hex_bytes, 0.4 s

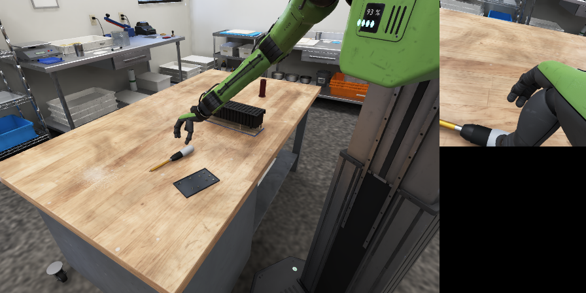R -159 524 885, -28 93 -21, -66 -3 75, 51, tips 15 14 124, 24 80 125, 6 81 125, -10 40 66. Base. Camera 606, 0 54 84, 100 0 0

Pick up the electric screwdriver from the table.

7F27738CC87B8A9799777800800800800800800800800800800800800800800800
